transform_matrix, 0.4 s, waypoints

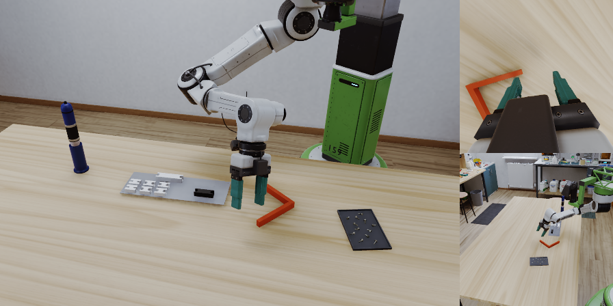R 748 228 81, 30 25 -92, 95 -11 28, 66. Base. Camera 1304 795 721, -56 -64 -53, -75 66 0
matrix: 0.034 0.952 0.303 0.748 0.962 -0.113 0.248 0.228 0.270 0.283 -0.920 0.081; gripper: 0.066
base: 0.000 0.000 0.000

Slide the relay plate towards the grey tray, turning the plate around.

matrix: 0.559 0.795 0.235 0.783 0.776 -0.601 0.190 0.148 0.292 0.076 -0.953 0.078
